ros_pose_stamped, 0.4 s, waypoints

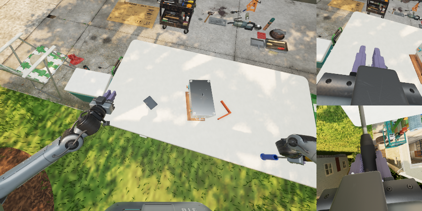R 186 -802 1018, -24 -81 -53, 96 -28 0, 30. L 506 247 1187, 89 -16 -42, -18 -98 0, 18. Base. Head 0 69. Camera 216 0 1759, 36 0 -93, 0 -100 0
right_pose: {position: {x: 0.1865, y: -0.8019, z: 1.0178}, orientation: {x: 0.701, y: 0.524, z: -0.386, w: 0.290}}
right_gripper: {position: 0.0304}
left_pose: {position: {x: 0.5062, y: 0.2471, z: 1.1872}, orientation: {x: 0.839, y: -0.078, z: 0.536, w: 0.048}}
left_gripper: {position: 0.0181}
base: {forward: 0.0000, left: 0.0000, turn_left: 0.000}
head: {pan: 0.001, tilt: 1.200}

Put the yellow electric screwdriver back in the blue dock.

right_pose: {position: {x: 0.1850, y: -0.8015, z: 0.9571}, orientation: {x: 0.701, y: 0.524, z: -0.387, w: 0.290}}
right_gripper: {position: 0.0004}
left_pose: {position: {x: 0.5063, y: 0.2469, z: 1.1872}, orientation: {x: 0.840, y: -0.078, z: 0.535, w: 0.048}}
head: {pan: 0.000, tilt: 1.200}
